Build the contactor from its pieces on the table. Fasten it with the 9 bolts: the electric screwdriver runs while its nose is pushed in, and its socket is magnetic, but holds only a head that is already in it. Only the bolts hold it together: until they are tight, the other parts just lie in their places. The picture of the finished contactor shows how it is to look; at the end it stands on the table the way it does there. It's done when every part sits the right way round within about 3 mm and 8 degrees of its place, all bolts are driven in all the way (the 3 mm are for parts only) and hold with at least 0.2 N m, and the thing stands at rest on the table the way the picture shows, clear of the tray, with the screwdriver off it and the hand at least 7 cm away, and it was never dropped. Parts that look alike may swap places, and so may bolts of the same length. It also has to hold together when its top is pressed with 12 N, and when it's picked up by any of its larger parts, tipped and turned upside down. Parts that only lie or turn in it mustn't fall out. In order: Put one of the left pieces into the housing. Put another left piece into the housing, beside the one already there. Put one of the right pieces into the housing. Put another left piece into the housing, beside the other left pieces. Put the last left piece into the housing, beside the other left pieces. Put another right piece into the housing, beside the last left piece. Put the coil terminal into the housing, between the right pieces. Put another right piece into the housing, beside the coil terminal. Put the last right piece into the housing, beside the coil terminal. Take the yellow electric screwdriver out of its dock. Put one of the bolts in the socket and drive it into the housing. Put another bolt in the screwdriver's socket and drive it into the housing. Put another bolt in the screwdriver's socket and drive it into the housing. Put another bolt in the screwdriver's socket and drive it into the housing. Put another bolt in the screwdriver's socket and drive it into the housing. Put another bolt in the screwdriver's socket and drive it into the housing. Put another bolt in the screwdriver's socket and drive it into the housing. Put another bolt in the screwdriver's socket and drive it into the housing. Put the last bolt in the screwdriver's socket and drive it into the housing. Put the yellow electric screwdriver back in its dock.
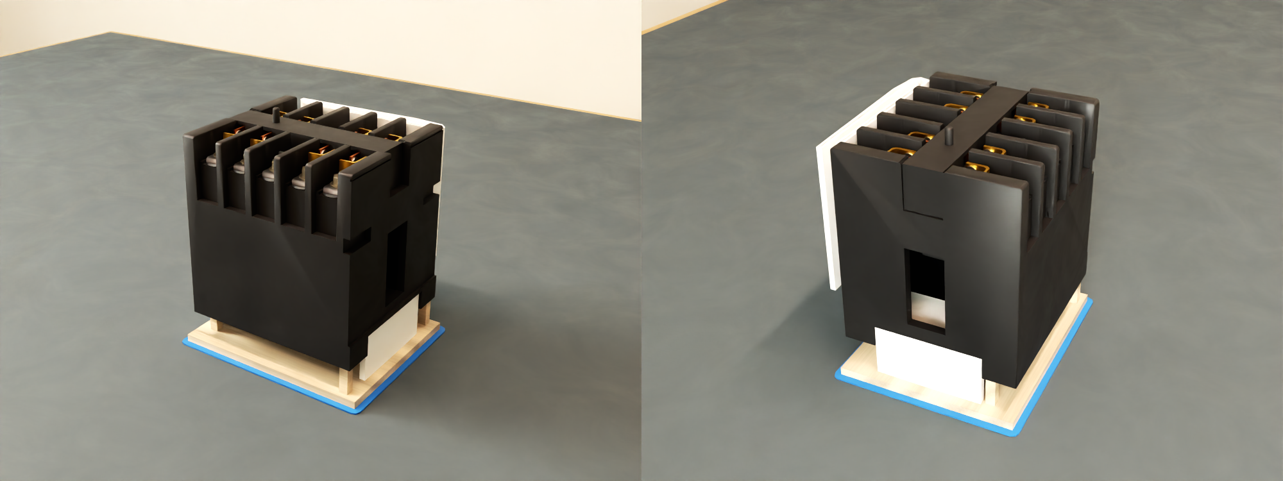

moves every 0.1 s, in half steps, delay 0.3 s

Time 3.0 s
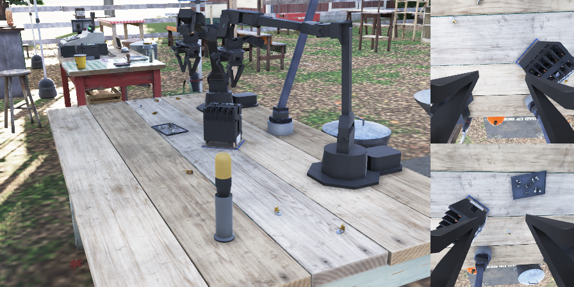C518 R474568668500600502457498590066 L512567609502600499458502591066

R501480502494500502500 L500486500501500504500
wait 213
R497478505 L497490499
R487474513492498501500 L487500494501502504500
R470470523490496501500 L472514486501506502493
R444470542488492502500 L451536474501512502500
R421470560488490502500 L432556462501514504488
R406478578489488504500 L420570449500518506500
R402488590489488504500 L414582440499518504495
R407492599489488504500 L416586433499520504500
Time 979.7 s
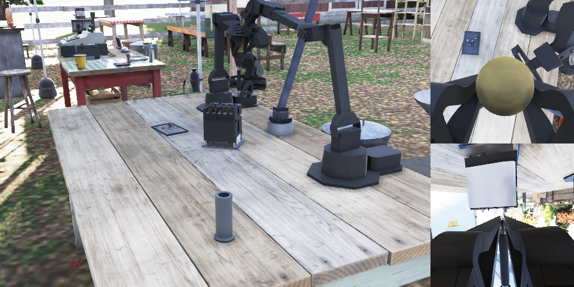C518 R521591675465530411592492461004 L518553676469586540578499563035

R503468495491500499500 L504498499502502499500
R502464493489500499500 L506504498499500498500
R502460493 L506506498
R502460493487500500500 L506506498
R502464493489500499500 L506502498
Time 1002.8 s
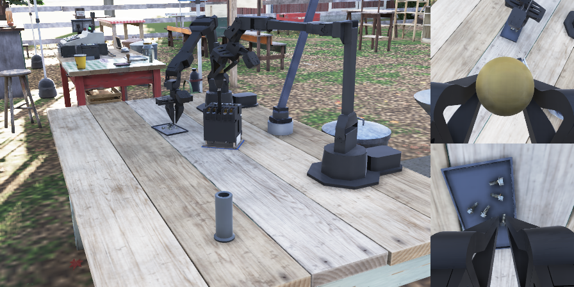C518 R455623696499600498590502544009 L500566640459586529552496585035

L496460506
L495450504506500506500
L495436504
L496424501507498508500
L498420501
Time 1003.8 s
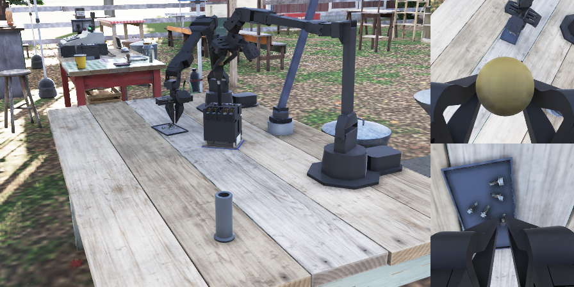C518 R455623696499600498590502544009 L500558639459587529552496586035

hold
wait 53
R496492495496496501500
R499498498498490501500
R502506499498484501500
R503516501498482501500
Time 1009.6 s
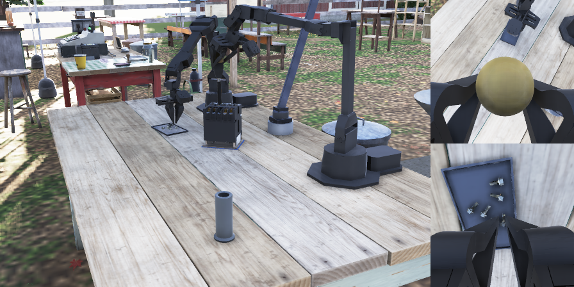C518 R455623696499600498590502544009 L499557640459586529551496586035

R504522501497484499500
R504522501
R502518499
R499512498
R499508498
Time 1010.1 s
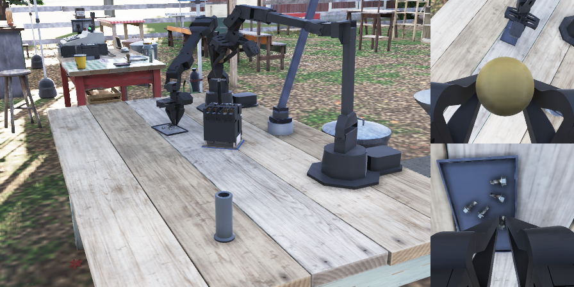C518 R456626696499600498585502553009 L499557640459586529551496586035

hold
R497500499499500503491
hold
hold
hold
hold
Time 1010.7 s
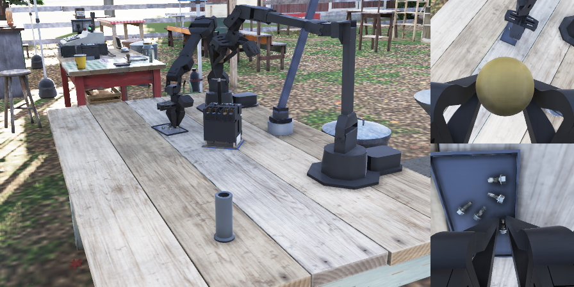C518 R456628696499600498585502553005 L499557640459586529551496586035

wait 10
R497500499500500500500
hold
hold
hold
R497496497498500501500
R495478491494500502500
R494458487493496504500 L497470503
R500440487494486508500
R506426487494470513500
R515426489498444520500
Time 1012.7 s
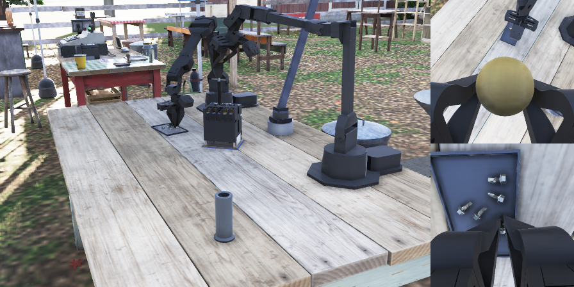C518 R456628696499600498584502554004 L499557640459586529551496586035

R525438492505418526500
R528448497510400530500
R532458500517390532500
R532462500520386535500
R529462499523384537500
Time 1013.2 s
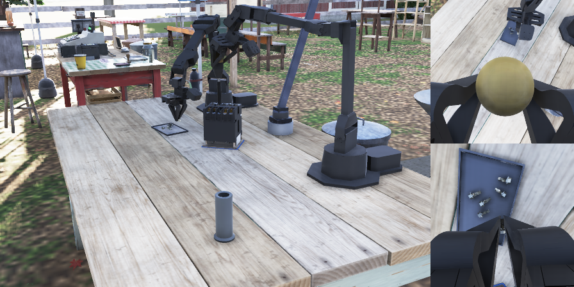C518 R459620696489599500557507582004 L499557640459586529551496586035

R528460495525384536500
R527458493525384538500
R526456489527386537500
R529452486530386538500
R530450483530388540500
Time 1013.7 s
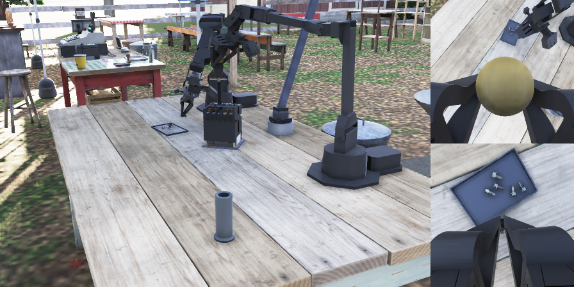C518 R465616697467594500481493598004 L499557640459586529551496586035

R533448480532388544500
R537448477532390546500
R538446475533392548500
R542444473536392551500
R544444473537394553500
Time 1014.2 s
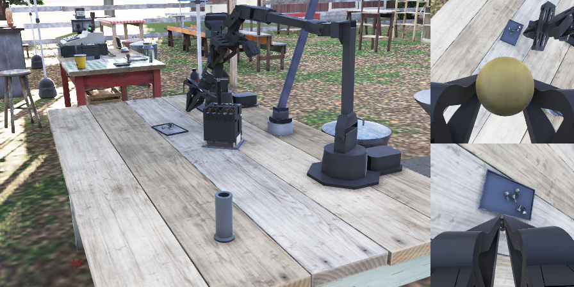C518 R471610694447584489425460553004 L499557640459586529551496586035

R550444473538396555500
R554448471537400559500 L497470505
R560452471538402561500 L501466515504504507500
R566456471539404565500 L506460530505508509500
R571458472540406569500 L517450556505514509500
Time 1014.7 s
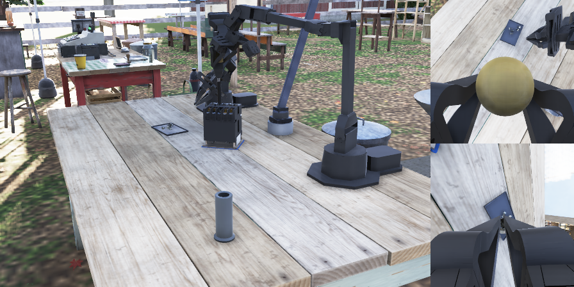C518 R480602690436570468433429480004 L499557640459586529551496586035

R573462473539406571500 L527444581506522511500
R580466475538408576500 L540438600506526511500
R586468479537410578500 L550436610506528511500
R595468483534412581500 L557434612508528510500
R602470484531414585500 L560434609508528510500
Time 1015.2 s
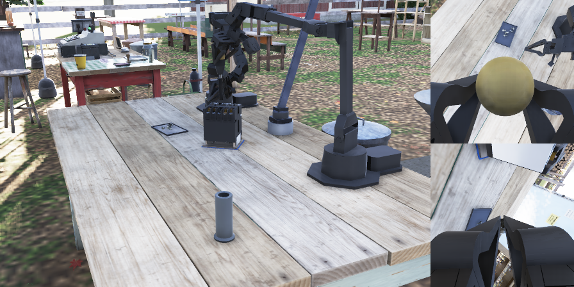C518 R493598685437553444499427432004 L502554649460586532558496581035

R606472490527416586500 L562434602508528510500
R607476493524420585500 L560438590507524508500
R596478491517428576500 L551444569507520508500
R575478483513442563500 L539450548509514508500
R542476467506462542500
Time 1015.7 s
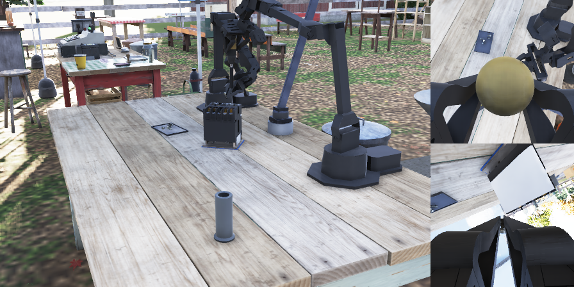C518 R513593682452536420572465440004 L513548669465585540572497569035

R513474458499478523500 L510462511
R497474454 L503466503506502506500
R492474456
hold
hold
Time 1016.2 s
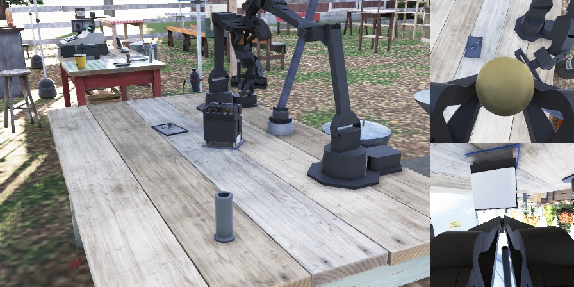C518 R521591678465530411592493461004 L518546675467584542576497565035

hold
hold
hold
hold
hold
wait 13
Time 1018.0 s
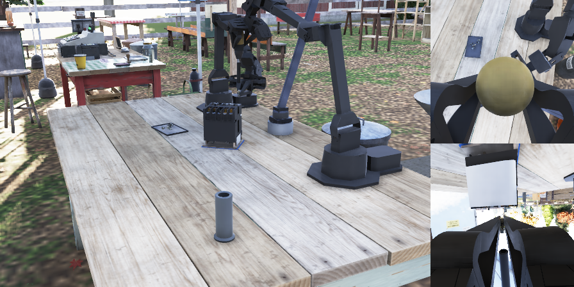C518 R520591675465529411592493462004 L518546676467585542576498565035

hold
hold
hold
hold
hold
hold
hold
hold
hold
hold
hold
hold
hold
R501484491
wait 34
L502476499506502504500
L502486499505502503500
L502498499503500501500
L502508499
L499510498501500502500
L500506500503500501500
L500500500503500501500
L499500503503500501500
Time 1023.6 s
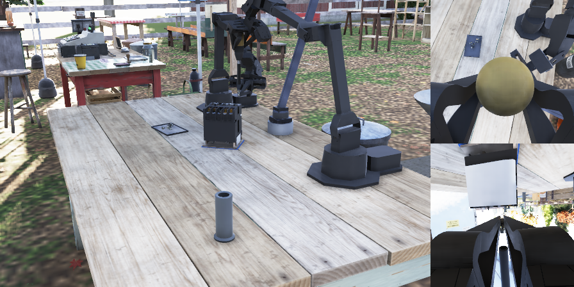C518 R520591675465529411592493462004 L518549676468586541576498565035

L497500503503500501500
L497498503503500501500
hold
hold
hold
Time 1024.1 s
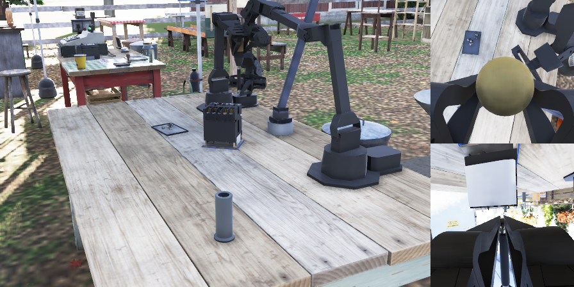C518 R520591675465529411592493462004 L518553676469587539576498565035

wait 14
R500482494495500497500
R503482495494502494500 L500484500
R503482497492502490500
R503482497490502491500 L502486499
R503478497491502492500 L502488499
R503474495491502497500 L504492499503500501500
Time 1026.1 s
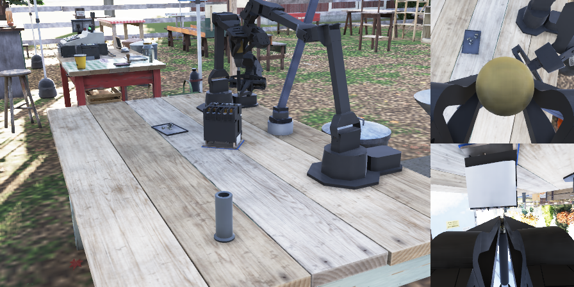C518 R520591675465530411592492461004 L517554676469587539576498565035

R502468493 L506496498502500499500
R504464492489500499500 L507504496499500498500
R503462491 L505508496
R504466492 L505502496
R502470493491500499500 L503492497502500499500
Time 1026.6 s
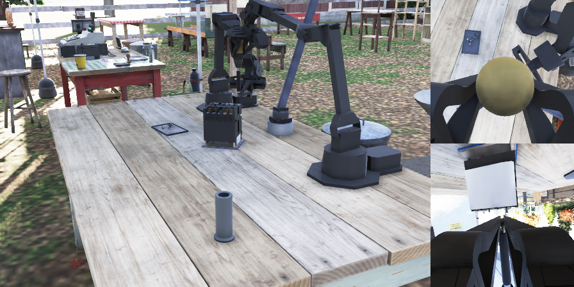C518 R520591675465530411591489460004 L517555677469587539576498565035

R502474493 L503486497503500501500
R502476493493500498500 L504484499
hold
hold
hold
L504484499503500503500
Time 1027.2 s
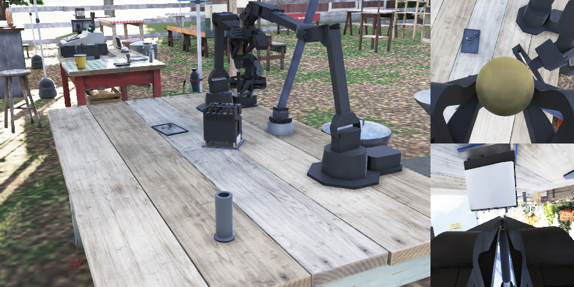C518 R521592675465530411591489460004 L517555677470587539576498565035

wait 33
R502474493491500499514
R502474493491500499511
hold
hold
L502480499
hold
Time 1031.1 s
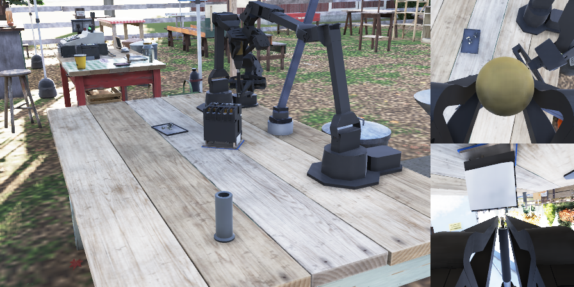C518 R520591675465530411591489460015 L517556677470587538576498565035

R503478497 L502480499
R503480503495500497500 L500482500
R506482513497500497500
R510482528496502493500 L499474503506500504500
R506478538496508487500 L497460499508500506500
R488476534490522470500 L497440491511498507500
R463480523483538451500 L494422475514496510500
R434492512477556432500 L482424453513490508500
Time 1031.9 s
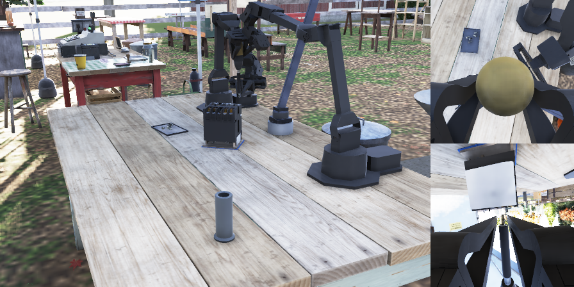C518 R521591677465530411591488460015 L517556677470587538576498565035

R415504503473568420503 L471432427513484508500
R402506497467578414500 L462442401511478509500
R400506498462582413500 L457460384511474509500
R405508500459584415495 L460468374512472511500
R412510502457586417500 L467474370512472511500
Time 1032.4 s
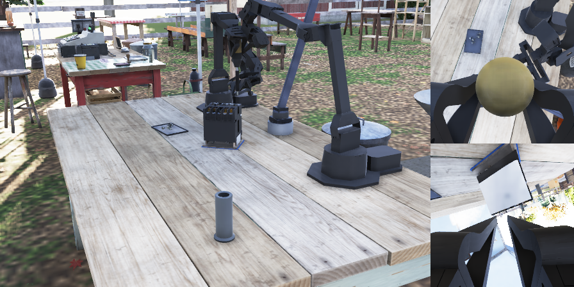C518 R512593682452538421564453439018 L515552671468586538573497568035

R419512504454588420500 L476480373510474511500
R424512507452588426500 L484484383510476509500
R425512510450590428500 L490484406508480510500
R426510512448592433500 L493482430508486510500
R430512513447594436500 L499476458
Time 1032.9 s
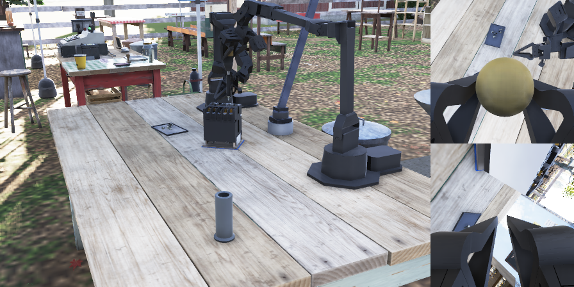C518 R494597683437552443488420441013 L507554648460585534561497580035

R437514513447596438503 L501472478507496508500
R441518513447598442500
R446522514448600446500 L504466494
R448524513449602450500
R451524512448604452497
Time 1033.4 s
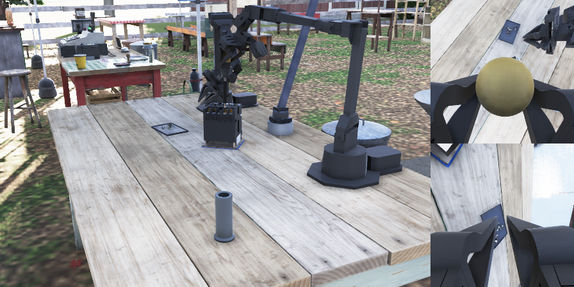C518 R480602687434566465430429497013 L505557638456585531554498584035

R453522512449606456500
R455520511450608458500
R457516510451608462500
R459514510452610463500
R461514509452612465500
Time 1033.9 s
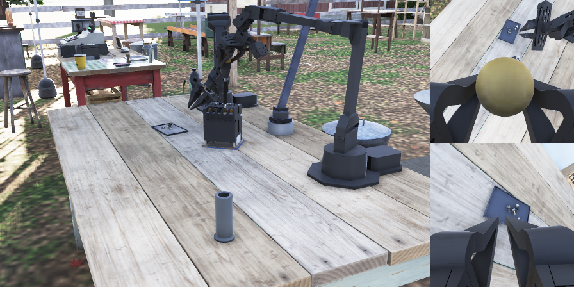C518 R471609691441580486435465567010 L506557638456585531554498584035

R462512506455612467500
R463510504456614470500
R465510501459614472500
R464508499459616474500
R465506497461616473500
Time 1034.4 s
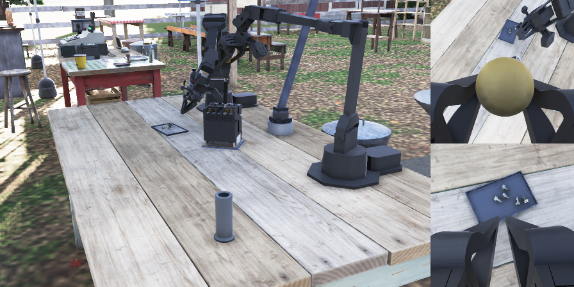C518 R463614695457590499499500600010 L506557638456585531554498584035

R462502494464616474500
R461500492466616475500
R460500488468616475500
R460502488471616476500
R460506488475614475500
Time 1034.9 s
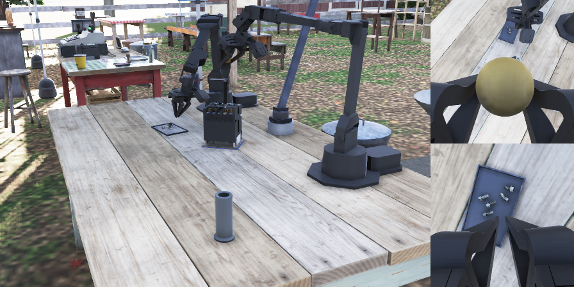C518 R457618697476597504572515567010 L506557638456585531554498584035

R460510488479606475500
R466510488485586480500
R473508488489564485500
hold
R489494487495518497500
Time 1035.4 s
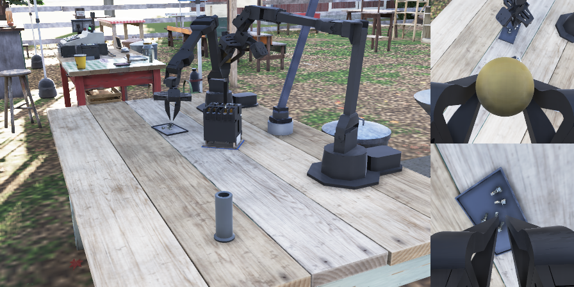C518 R451621697495600500600505495010 L506557638456585531554498584035

hold
hold
hold
hold
hold
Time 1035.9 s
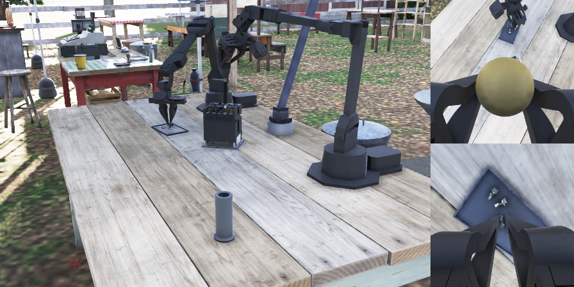C518 R449623697501600499597499474010 L506557638456585531554498584035

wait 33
L503472497
L505484496506500506500
L504496499504500505500
L502500499503500503500
L499498503503500503500
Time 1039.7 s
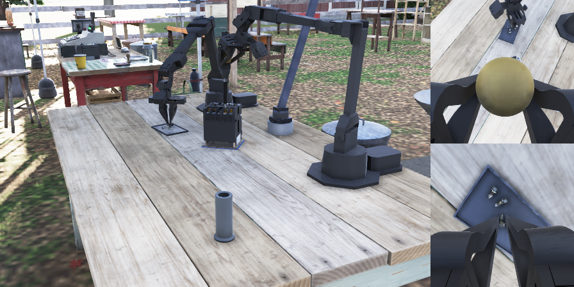C518 R449623697501600499596499474010 L506558638456585531554498584035

L497498503503500501500
L496502506
L494504506500500500500
L496500506
L495500504
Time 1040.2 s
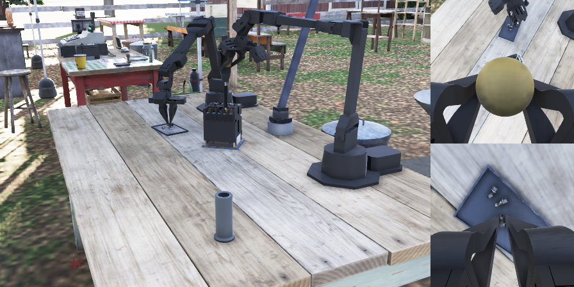C518 R449623696501600499596499474010 L506561638458586530554497584035

L495500504
hold
hold
hold
L499486503503500503500
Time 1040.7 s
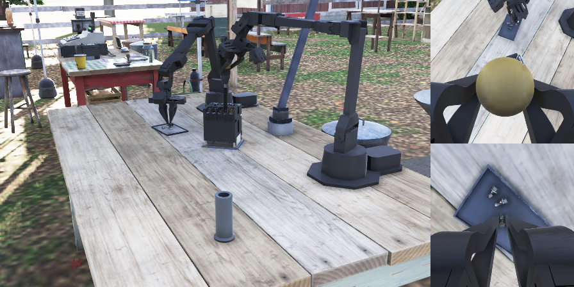C518 R449623696501600499596499474010 L505563638459586529554498584035

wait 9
L499488503
L499492503503500501500
L501496502
L500500500500500500500
L502506499499500498500
L502510499499500496500
L504512499
L504512499
L504512499497500497500
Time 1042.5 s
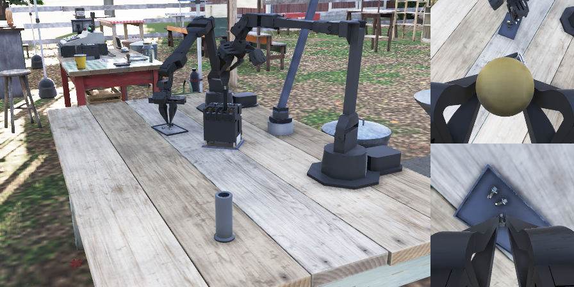C518 R449623696501600499596499474010 L505564639459586529554497584035

hold
L502512499
hold
hold
hold
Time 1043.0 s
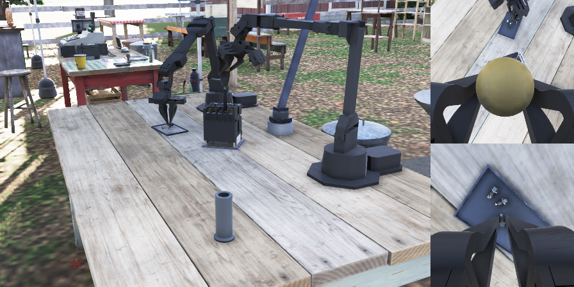C518 R449623696501600499596499474010 L505564639459587529554498584035

L502510499
L501512497
hold
hold
L502512499
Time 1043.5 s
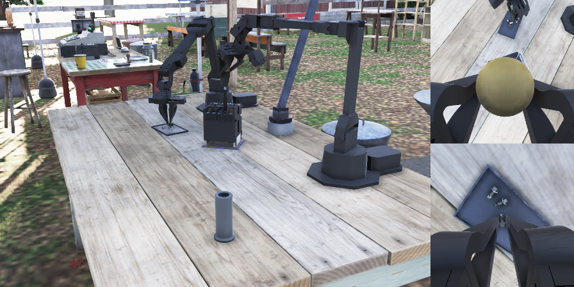C518 R449623696501600499596499474010 L505565639459587529554498584035

L502512499497500497500
hold
hold
hold
L502510499
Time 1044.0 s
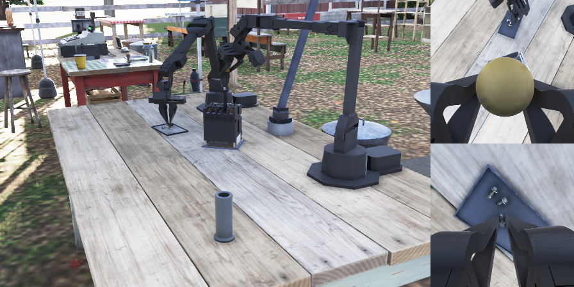C518 R449623696501600499596499474010 L505565639459587529554498584035

L502510499499500496500
hold
L502510499
L502510499
hold
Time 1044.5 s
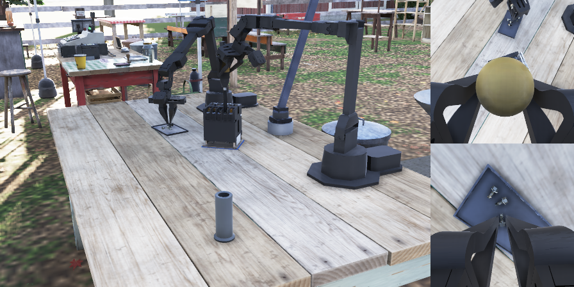C518 R449623696501600499596499474010 L505566639460587529554498584035

hold
L502510499497500497500
hold
hold
hold
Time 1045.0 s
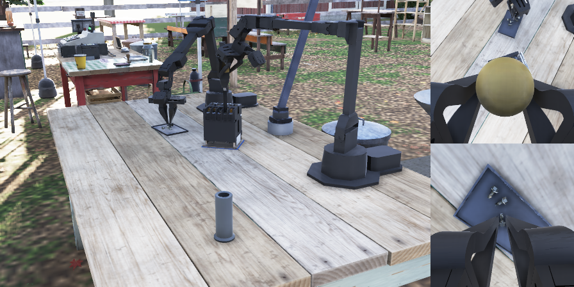C518 R449623696501600499596499474010 L505566639460587528554497584035

L501508497
hold
hold
hold
hold
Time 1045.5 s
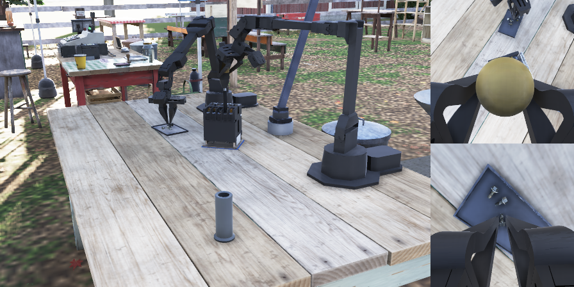C518 R449623696501600499596499474010 L505566639460587528554497584035

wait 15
L502500499499502498500
L500492500500502500500
L499482503503502501500
L495474504503500503500
L493466504504500505500
L493460504
L495446504506500506500
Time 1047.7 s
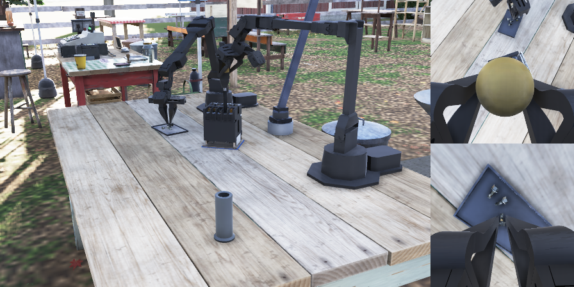C518 R449623696500600499596499474010 L505565639460587528554497584035

L497432503
L499422503507498508500
L499426503
L499438503
hold
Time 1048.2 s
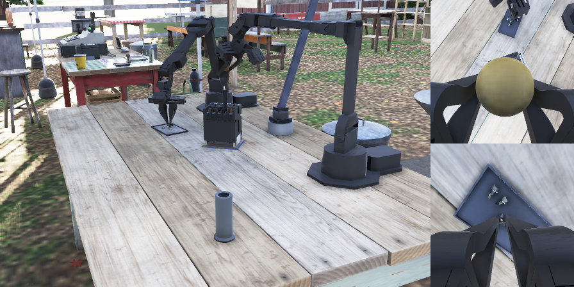C518 R449623696500600499596499474010 L504563639461588528554497584035

hold
hold
hold
hold
hold
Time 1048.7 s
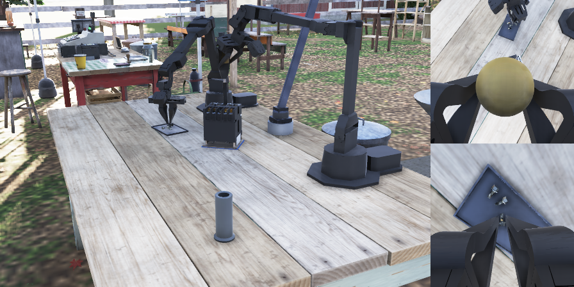C518 R449623696500600499596499474010 L504558639460588528554497584035

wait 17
R496490495
R499498496
R500506500498502501500
R503514501
R503518501
R500520500
R499518498
R499514498
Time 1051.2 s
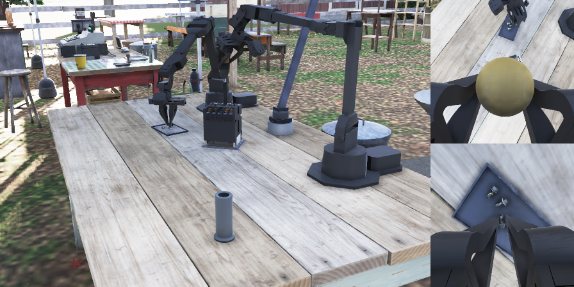C518 R449625697500600499596499473010 L504558639460587528554497584035

R499508498
hold
R499502498498502501490
hold
hold
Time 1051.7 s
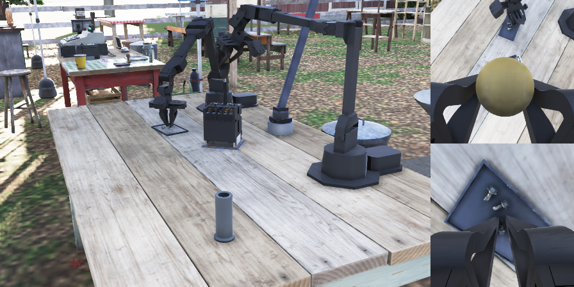C518 R449628697500600499596499473010 L504558639460587528554497584035

hold
R496502499
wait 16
R492488496497500503500
R490468491495500504500
R493448485494492506500
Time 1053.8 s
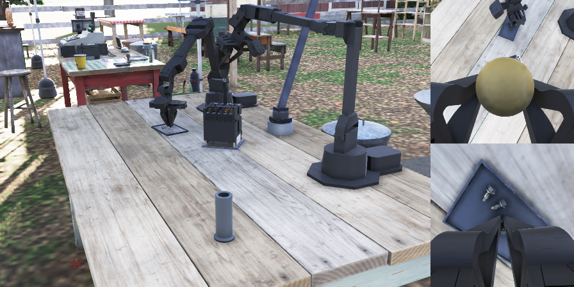C518 R449628696501600499596499473004 L504558639460587528554497584035

R499428485493480511500
R509420482495454516500
R523430488501428521500
R533446491508404525500
R535458497513390527500
R536466501520384529500
R532466500522382528500
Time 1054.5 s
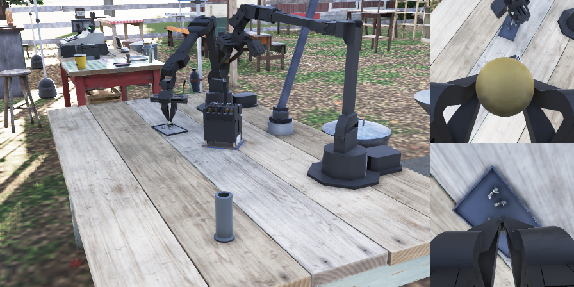C518 R451621696495600500600505498004 L504558639460587528554497584035

R531466498525382530500
R530464496527382529500
R530462494529382528500
R530462490529382530500
R530460488532384532500
